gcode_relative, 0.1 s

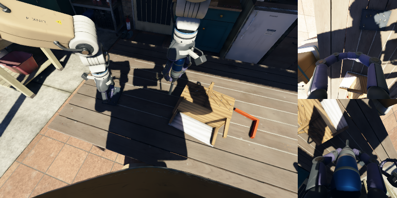R 427 -94 343, 1 0 -100, -50 87 0, 22, tips 0 -20 145, 0 19 146. L 430 180 201, 0 0 -100, 99 -12 0, 0, tips 0 5 130, 0 -4 130. Base. Head 0 55. Camera 91 4 678, 57 0 -82, 0 -100 0

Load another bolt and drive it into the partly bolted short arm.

T1 G91 G1 X-0.4 Y-0.5 Z0.1 A0.0 B0.0 C0.0 S7.5
T2 G91 G1 X-0.4 Y-0.5 Z0.3
M100 (base) 0.1 -2.5 -2.5
